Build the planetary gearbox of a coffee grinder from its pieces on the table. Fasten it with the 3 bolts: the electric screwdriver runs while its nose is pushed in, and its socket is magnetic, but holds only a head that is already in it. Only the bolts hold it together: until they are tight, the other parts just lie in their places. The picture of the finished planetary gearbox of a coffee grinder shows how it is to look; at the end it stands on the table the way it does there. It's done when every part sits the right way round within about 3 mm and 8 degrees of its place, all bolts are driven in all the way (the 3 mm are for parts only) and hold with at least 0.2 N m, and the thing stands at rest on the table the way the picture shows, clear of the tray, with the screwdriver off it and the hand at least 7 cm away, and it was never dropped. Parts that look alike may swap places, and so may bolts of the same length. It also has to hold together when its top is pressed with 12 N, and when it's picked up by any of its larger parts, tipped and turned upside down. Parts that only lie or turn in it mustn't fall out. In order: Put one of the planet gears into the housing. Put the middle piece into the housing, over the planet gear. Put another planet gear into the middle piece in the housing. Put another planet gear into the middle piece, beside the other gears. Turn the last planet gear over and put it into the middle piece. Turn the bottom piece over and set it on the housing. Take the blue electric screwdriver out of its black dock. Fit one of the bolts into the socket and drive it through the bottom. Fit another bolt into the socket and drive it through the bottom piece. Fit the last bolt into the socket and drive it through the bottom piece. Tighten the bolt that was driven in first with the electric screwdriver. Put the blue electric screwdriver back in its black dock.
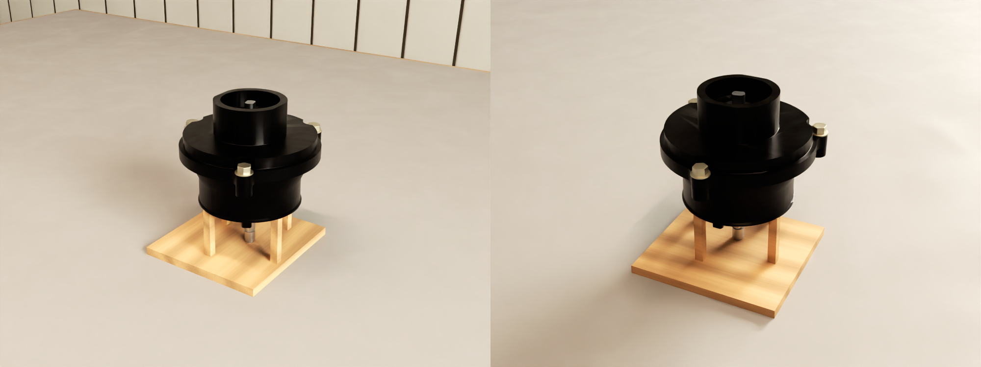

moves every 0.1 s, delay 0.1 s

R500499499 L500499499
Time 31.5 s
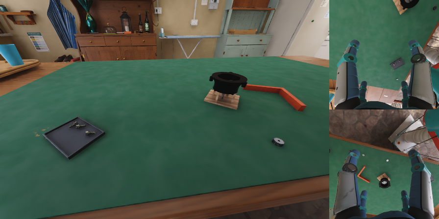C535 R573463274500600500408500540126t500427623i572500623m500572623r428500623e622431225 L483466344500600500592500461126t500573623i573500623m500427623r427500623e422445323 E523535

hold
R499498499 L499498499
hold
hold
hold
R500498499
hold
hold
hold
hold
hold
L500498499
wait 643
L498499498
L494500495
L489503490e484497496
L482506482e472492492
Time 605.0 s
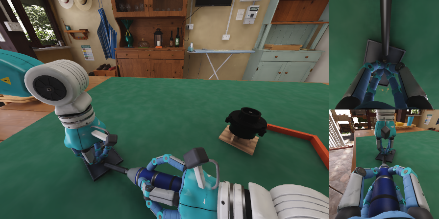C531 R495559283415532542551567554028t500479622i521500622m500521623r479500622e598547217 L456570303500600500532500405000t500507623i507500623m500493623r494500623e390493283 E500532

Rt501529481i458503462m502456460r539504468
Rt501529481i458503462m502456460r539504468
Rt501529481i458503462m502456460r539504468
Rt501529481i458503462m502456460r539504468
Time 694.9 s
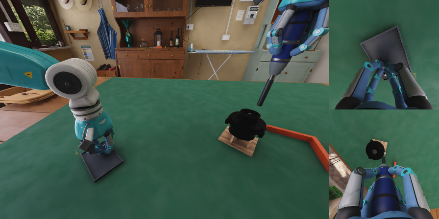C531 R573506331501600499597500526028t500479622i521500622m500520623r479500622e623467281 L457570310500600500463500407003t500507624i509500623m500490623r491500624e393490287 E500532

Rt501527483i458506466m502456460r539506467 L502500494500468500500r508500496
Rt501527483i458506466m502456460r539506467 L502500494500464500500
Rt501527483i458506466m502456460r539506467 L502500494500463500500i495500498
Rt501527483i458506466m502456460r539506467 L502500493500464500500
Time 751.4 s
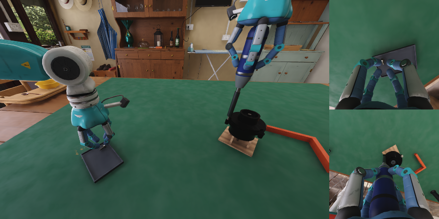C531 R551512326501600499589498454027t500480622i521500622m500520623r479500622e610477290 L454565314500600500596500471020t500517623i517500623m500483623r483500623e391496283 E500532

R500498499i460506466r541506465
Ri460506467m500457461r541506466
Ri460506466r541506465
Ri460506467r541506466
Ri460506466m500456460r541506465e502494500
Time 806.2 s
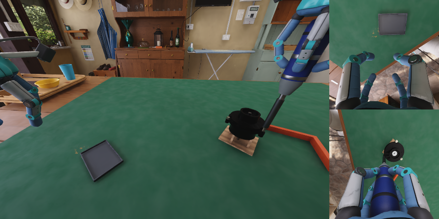C531 R566510311501600500576499565027t500479622i521500622m500520623r479500622e628469276 L433532295500600500600500500059t500536623i536500623m500463623r463500623e367469265 E500532

R500497499t499527483i461505469m498457460r541505464
Rt499527483i461505469m498457460r541505464
Rt499527483i461505469m498457460r542505463
Rt499527483i461505469m498457460r542505463
Rt499527483i461505469m498457461r542505464
Rt499527483i461505469m498457461r541505464
Rt499527483i461505469m498457460r542505464
Rt499527483i461505469m498457460r542505463
Rt499527483i461505469m498457460r542505463
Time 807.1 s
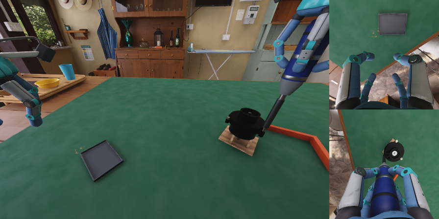C531 R566510311501600500576499565027t500479622i521500622m500520623r479500622e628469276 L433532295500600500600500500059t500536623i536500623m500463623r463500623e367469265 E500532

Rt499527483i461505469m498457461r542505464
Rt499527483i461505469m498457461r541505464
Rt499527483i461505469m498457460r542505464
Rt499527483i461505469m498457460r542504463
Rt499527483i461505469m498457460r542504463
Rt499527483i461505469m498457461r542505464
Rt499527483i461505469m498457461r541505464
Rt499527483i461505469m498457461r542504464
Rt499527483i461505469m498457460r542504463
Rt499527483i461505469m498457460r542504463
Ri461505469m498457461r542504464
Ri461505469m497457461r541504464
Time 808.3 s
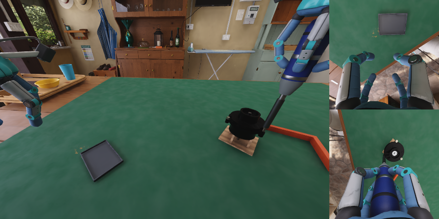C531 R566510311501600500576499565027t500479622i521500622m500520623r479500622e628469276 L433532295500600500600500500059t500536623i536500623m500463623r463500623e367469265 E500532

Ri461505469m498457461r542504464
Ri461505469m498457460r542504463
Rt499528483i461505469m498457460r542504463
Rt499528483i461505469m497457461r542504464
Rt499528483i461505469m497457461r541504464
Rt499528483i461505469m497457461r542504464
Rt499528483i461505469m497457461r542504464
Ri461505469m497457461r542504464
Ri461505469m497457461r542504464
Ri461505469m497457461r542504464
Ri461505469m497457461r542504464
Ri461505469m497457461r542504464
Ri461505469m497457461r542504464
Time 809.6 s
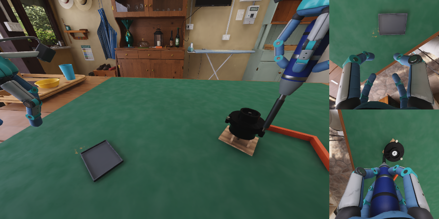C531 R566510311501600500576499565027t500480622i521500622m500520623r479500622e628469276 L433532295500600500600500500059t500536623i536500623m500463623r463500623e367469265 E500532

Ri461505469m497457461r542504464
Ri461505469m497457461r542504464
Ri461505469m497457461r542504464
Ri461505469m497457461r542504464
Ri461505469m497457461r542504464
Ri461505469m497457461r542504464
Ri461505469m497457461r542504464
Ri461505469m497457461r542504464
Rt499528482i461505469m497457461r542504464
Rt499528482i461505469m497457461r542504464
R500498499t499528482i461505469m497457461r542504464
R500499499t499528482i461505469m497457461r542504464
R500499499t499528482i461505469m497457461r542504464
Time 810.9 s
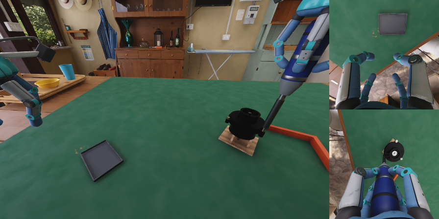C531 R567510311501600500576499565027t500480622i521500622m500520623r479500622e628470276 L433532295500600500600500500059t500536623i536500623m500463623r463500623e367469265 E500532

R500500499t499528482i461505469m497457461r542504464
R500500498t499528482i461505469m497457461r542504464
R500500498t499528482i461505469m497457461r542504464
R500500499t499528482i461505468m497457461r542504463
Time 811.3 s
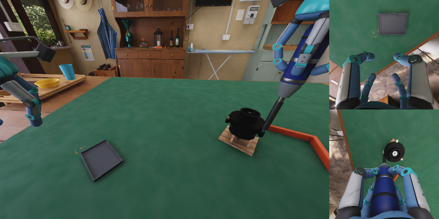C531 R567512311501600500576499565027t500480622i521500622m500520623r479500622e628470276 L433532295500600500600500500059t500536623i536500623m500463623r463500623e367469265 E500532

Rt499528482i461505468m497457461r542504463
Rt499528482i461505469m497457461r542504464
Rt499528482i461505469m497457461r541504464
R500497499t499528482i461505469m497457461r542504464
Rt499528482i461505469m497457461r542504463
Rt499528482i461505469m497457461r542504463
Rt499528482i461505469m497457461r542504464
Rt499528482i461505469m497457461r541504464
Rt499528482i461505469m497457461r542504464
Rt499528482i461505469m497457461r542504463
Rt499528482i461505469m497457462r542504464
Rt499528482i461505469m497457461r542504464
Rt499528482i461505469m497457461r542504464
Rt499528482i461505469m497457461r542504464
Rt499528482i461505469m497457462r542504464
Rt499528482i461505469m497457462r542504464
Rt499528482i461505469m497457461r542504464
Rt499528482i461505469m497457461r542504464
Rt499528482i461505469m497457461r542504464
Rt499528482i461505469m497457462r542504464
Rt499528482i461505469m497457462r542504464
Rt499528482i461505469m497457461r542504464
Rt499528482i461504469m497457461r542504464
Rt499528482i461504469m497457462r542504464
Rt499528482i461504469m497457462r542504464
Rt499528482i461504469m497457462r542504464
Rt499528482i461504469m497457461r542504464
Rt499528482i461504469m497457461r542504464
Rt499528482i461504469m497457462r542504464
Rt499528482i461504469m497457462r542504464
Rt499528482i461504469m497457462r542504464
Rt499528482i461504469m497457461r542504464
Rt499528482i461504469m497457461r542504464
Rt499528482i461504469m497457462r542504464
Rt499528482i461504469m497457462r542504464
Rt499528482i461504469m497457462r542504464
Rt499528482i461504469m497457462r542504464
Ri461504468m497457461r542504463
Ri461504468m497457461r542504463
Rt499528482i461504469m497457462r542504464
Rt499528482i461504469m497457462r541504465
Ri461504469m497457462r542504464
Rt499528481i461504468m497457461r542504463
Rt499528481i461504468m497457461r542504463
Ri461504469m497457462r542504464
Ri461504468m497457462r541504464
Rt499528482i461504469m497457462r542504464
Rt499528482i461504469m497457462r542504464
Rt499528482i461504469m497457462r542504464
Rt499528482i461504469m497457462r542504464
Rt499528482i461504469m497457462r542504464
Rt499528482i461504469m497457462r542504464
Rt499528482i461504469m497457462r542504464
Rt499528482i461504469m497457462r542504464
Rt499528482i461504469m497457462r542504464
Rt499528482i461504469m497457462r542504464
Rt499528482i461504469m497457462r542504464
Rt499528482i461504469m497457462r542504464
Rt499528482i461504469m497457462r542504464
Rt499528482i461504469m497457462r542504464
Ri461504469m497457462r542504464
Ri461504469m497457462r542504464
Ri461504469m497457462r542504464
Ri461504469m497457462r542504464
Ri461504469m497457462r542504464
Ri461504469m497457462r542504464
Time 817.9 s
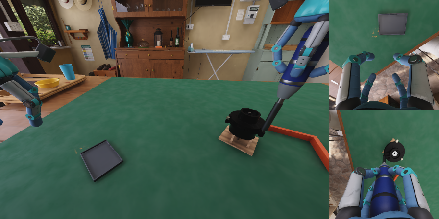C531 R567512311501600500576499565027t500480622i521500622m500520623r479500622e628471276 L433532295500600500600500500059t500536623i536500623m500463623r463500623e367469265 E500532

Ri461504469m497457462r542504464
Ri461504469m497457462r542504464
Ri461504469m497457462r542504464
Ri461504469m497457462r542504464
Ri461504469m497457462r542504464
R500499499i461504469m497457462r542504464
R500502499i461504469m497457462r542504464
R500503499i461504469m497457462r542504464
R500503499t499528481i461504468m497457463r542504464
R500503499t499528481i461504468m497457463r541504464
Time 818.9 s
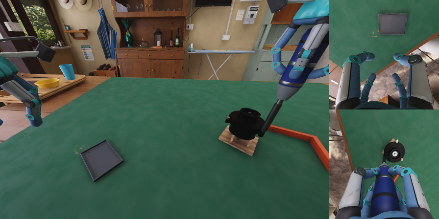C531 R567513311501600500576499565027t500480622i521500622m500520623r479500622e628471276 L433532295500600500600500500059t500536623i536500623m500463623r463500623e367469265 E500532

Rt499528481i461504468m497457463r541504464
R500502499i461504468m497458463r541504464
Rt499528482i461504469m497458464r541504465
Ri461504468m497457463r541504465
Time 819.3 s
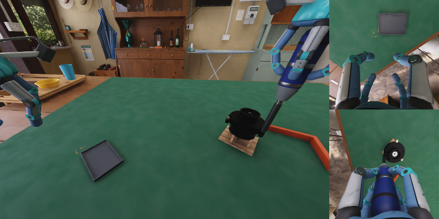C531 R567514311502600500576498565027t500480622i521500622m500520623r479500622e628471276 L433532295500600500600500500059t500536623i536500623m500463623r463500623e367469265 E500532

R500503498t499528482i461504469m497457463r541504465
Rt499528482i461504469m497457463r541504465
Rt499528482i461504469m497458464r541504465
Rt499528482i461504469m497458464r541504465
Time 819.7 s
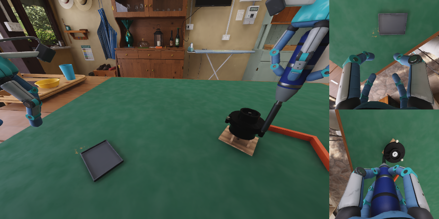C531 R567514311502600501576498565027t500480622i521500622m500520623r479500622e628472276 L433532295500600500600500500059t500536623i536500623m500463623r463500623e367469265 E500532

R501502499t499528482i461504469m497457464r541504465
Rt499528482i461504469m497457463r541504465
R500503499t499528482i461504469m497457463r541504465
Rt499528482i461504469m497457463r541504465
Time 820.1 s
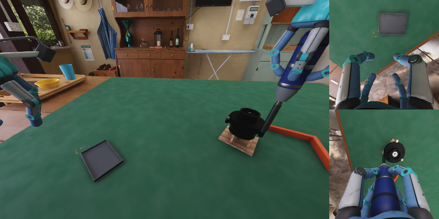C531 R567514311502600501576499565027t500480622i521500622m500520623r479500622e628472276 L433532295500600500600500500059t500536623i536500623m500463623r463500623e367469265 E500532

Rt499528482i461504469m497458464r541504465
Rt499528482i461504469m497458464r541504465
Ri461504468m497457463r541504465
Rt499528482i461504469m497457463r541504465
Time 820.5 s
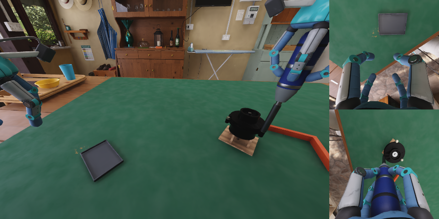C531 R567514311502600501576498565027t500480622i521500622m500520623r479500622e628472276 L433532295500600500600500500059t500536623i536500623m500463623r463500623e367469265 E500532

R501503499t499528481i461504468m497457463r541504465
Rt499528481i461504468m497458463r541504465
Ri461504468m497458463r541504465
Ri461504468m497457463r541504465
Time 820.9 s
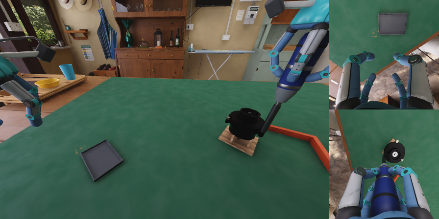C531 R567515311502600500576499565027t500480622i521500622m500520623r479500622e628472276 L433532295500600500600500500059t500536623i536500623m500463623r463500623e367469265 E500532

R500502498i461504468m497457463r541504465
Ri461504468m497457463r541504465
R500503499t499528482i461504469m497458464r541504465
Rt499528482i461504469m497458464r541504465
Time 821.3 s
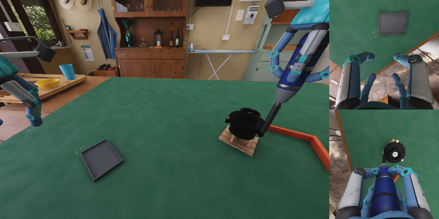C531 R567515311502600500576499565027t500480622i521500622m500520623r479500622e628472276 L433532295500600500600500500059t500536623i536500623m500463623r463500623e367469265 E500532

Ri461504468m497457463r541504465
Rt499528482i461504469m497457463r541504466
Ri461504468m497457463r541504465
Ri461504468m497458463r541504465
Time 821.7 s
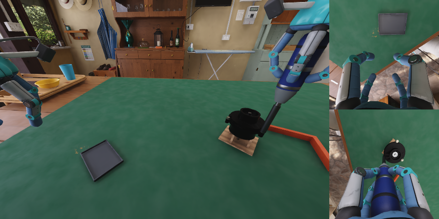C531 R567515311502600500576499565027t500480622i521500622m500520623r479500622e628472276 L433532295500600500600500500059t500536623i536500623m500463623r463500623e367469265 E500532

R501503499t499528481i461504468m497458464r541504465
Rt499528481i461504468m497458464r542504464
R500502499i461504468m497458464r542504464
Rt499528482i461504469m497458464r541504465
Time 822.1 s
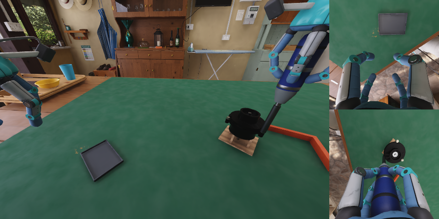C531 R567515311502600500576499566027t500480622i521500622m500520623r479500622e628472276 L433532295500600500600500500059t500536623i536500623m500463623r463500623e367469265 E500532

Rt499528482i461504468m497458464r541504465
R500503499t499528482i461504469m497458464r541504465
Ri461504468m497458463r541504464
Rt499528482i461504469m497458464r541504465
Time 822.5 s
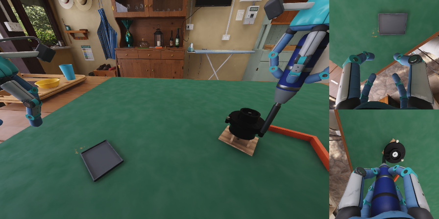C531 R567515311502600501576498565027t500480622i521500622m500520623r479500622e628472276 L433532295500600500600500500059t500536623i536500623m500463623r463500623e367469265 E500532

Rt499528482i461504468m497458464r541504465
Ri461504468m497458464r541504465
Ri461504468m497458464r541504465
Ri461504468m497458464r541504465
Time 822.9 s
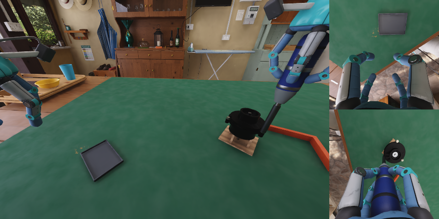C531 R567515311502600501576498565027t500480622i521500622m500520623r479500622e628472276 L433532295500600500600500500059t500536623i536500623m500463623r463500623e367469265 E500532

Ri461504468m497458464r541504465
Ri461504468m497458464r541504465e499515500
Ri461504468m497458464r541504465
Ri461504468m497458464r541504465 L500499500
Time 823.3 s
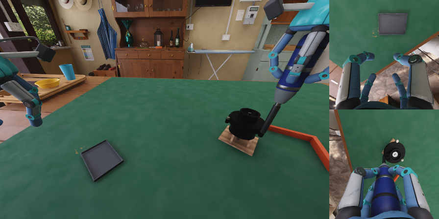C531 R567515311502600501576498565027t500480622i521500622m500520623r479500622e628474276 L433532295500600500600500500059t500536623i536500623m500463623r463500623e367469265 E500532

R500502499i461504468m497458463r541504465
Ri461504468m497458463r541504465
Ri461504468m497458464r541504465
Rt499528481i461504468m497458464r541504465
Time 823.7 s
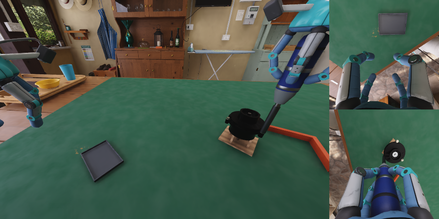C531 R567516311502600500576498565027t500480622i521500622m500520623r479500622e628476276 L433532295500600500600500500059t500536623i536500623m500463623r463500623e367470265 E500532

Rt499528482i461504468m497458464r541504465
Ri461504468m497458463r541504465
Ri461504468m497458463r541504465
Rt499528482i461504468m497458464r541504465
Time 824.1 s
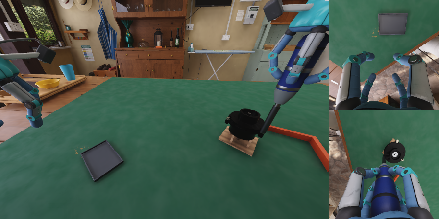C531 R567516311502600500576498565027t500480622i521500622m500520623r479500622e628476276 L433532295500600500600500500059t500536623i536500623m500463623r463500623e367470265 E500532

Rt499528481i461504468m497458464r541504465
Rt499528481i461504468m497458464r541504465
Ri461504468m497458463r541504465
Rt499528482i461504468m497458464r541504466
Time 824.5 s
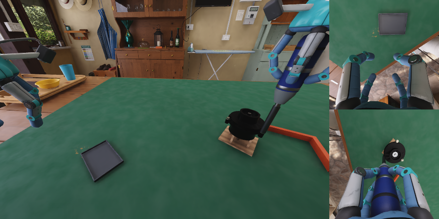C531 R567516311502600500576498565027t500480622i521500622m500520623r479500622e628476276 L433532295500600500600500500059t500536623i536500623m500463623r463500623e367470265 E500532

Rt499528482i461504468m497458464r541504466
Rt499528482i461504468m497458464r541504465
Rt499528482i461504468m497458464r541504465
Ri461504468m497458463r541504465
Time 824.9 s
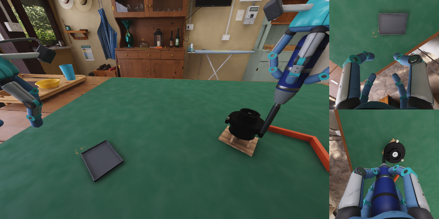C531 R567516311502600500576498565027t500480622i521500622m500520623r479500622e628476276 L433532295500600500600500500059t500536623i536500623m500463623r463500623e367470265 E500532

Rt499528482i461504468m497458464r541504466
Rt499528482i461504468m497458464r541504466
Rt499528482i461504468m497458464r541504465
Rt499528482i461504468m497458464r541504465
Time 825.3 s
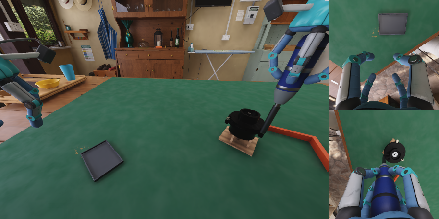C531 R567516311502600500576498565027t500480622i521500622m500520623r479500622e628476276 L433532295500600500600500500059t500536623i536500623m500463623r463500623e367470265 E500532

Ri461504468m497458463r541504465
Rt499528482i461504468m497458464r541504466
Ri461504468m497458464r541504466
Ri461504468m497458464r541504466
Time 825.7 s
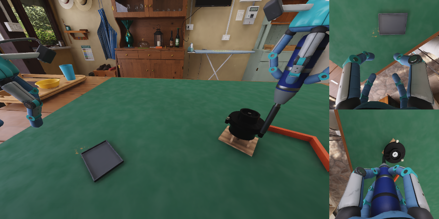C531 R567516311502600500576498565027t500480622i521500622m500520623r479500622e628476276 L433532295500600500600500500059t500536623i536500623m500463623r463500623e367470265 E500532

Ri461504468m497458464r541504465
Ri461504468m497458464r541504465
R500500499i461504467m497458463r541504465
R500498499i461504468m497458464r541504466
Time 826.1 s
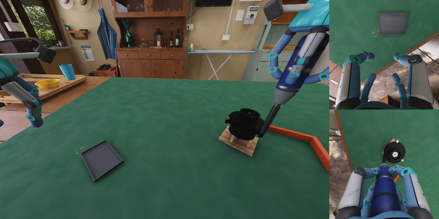C531 R567516311502600500576498565027t500480622i521500622m500520623r479500622e628476276 L433532295500600500600500500059t500536623i536500623m500463623r463500623e367470265 E500532

R500494499i461504468m497458464r541504466
R500489499t499528481i461504467m497457463r541504465e501489500
R500484500i461504468m497456461r542504465e501482499
R500479500t499528481i461504467m497456460r541504464 Le500499500
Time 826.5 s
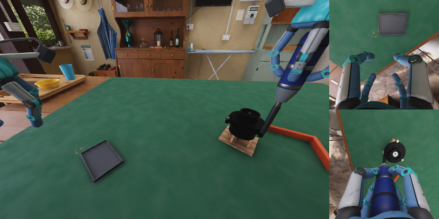C531 R567514311502600500576499565027t500480622i521500622m500520623r479500622e628474276 L433532295500600500600500500059t500536623i536500623m500463623r463500623e367470265 E500532

R501479502500501500500t499528482i461504468m497457461r541504465e499487501
R502480507500504500500t499528482i461504468m497457462r541504466e499482501 Le500503500
R504478516501508500500t499528481i461504467m497457461r541504465e497478503
R505482522500511500500i461504468m497457461r541504465
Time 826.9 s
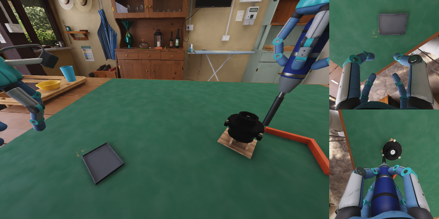C532 R566508310501600500578499563027t500480622i521500622m500520623r479500622e626469274 L431534293500600501600500500059t500536623i536500623m500463623r463500623e366471263 E500532

R505487528500513501500i461504468m497457461r541504465
R506498528500514500500t499528482i461504468m497457461r541504465
R507505525500513500500t499528482i461504468m497457461r541504465
R507511520500511500500i461504468m497457461r541504465
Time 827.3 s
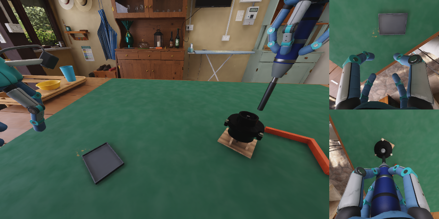C532 R568504322501600499588499547027t500480622i521500622m500520623r479500622e622466277 L431534293500600500600500500059t500536623i536500623m500463623r463500623e366471263 E500532

R506515514501508500500i461504468m497457461r541504465
R503515509501505500500i461504468m497457461r541504465
R501511504i461504468m497457461r541504465
R500506500i461504468m497457461r541504465
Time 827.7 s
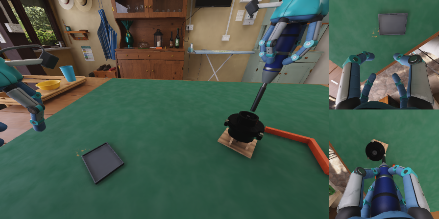C532 R571511329501600499594500535027t500480622i521500622m500520623r479500622e620469279 L431534293500600500600500500059t500536623i536500623m500463623r463500623e366471263 E500532

R500501498i461504468m497457461r541504465
Ri461504468m497457461r541504465
R500497499i461504468m497457461r541504465
Ri460504468m497457461r541504465
